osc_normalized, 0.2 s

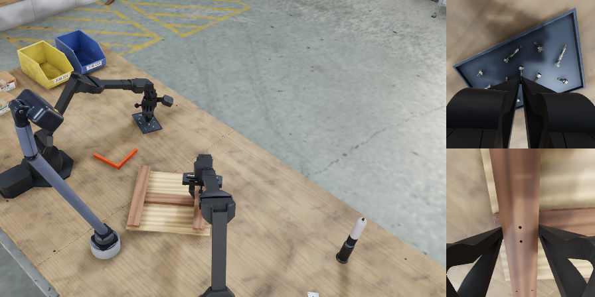R 383 -98 47, -1 -1 -100, -65 76 0, 43. L 563 413 15, 0 0 -100, 71 70 0, 2. Camera -453 -778 1339, 59 43 -69, 66 -74 10

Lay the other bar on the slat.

[0.018, -0.020, -0.002, 0.004, -0.008, 0.004, -0.01, 0.000, 0.000, 0.000, 0.000, 0.000, 0.000, 1.00]
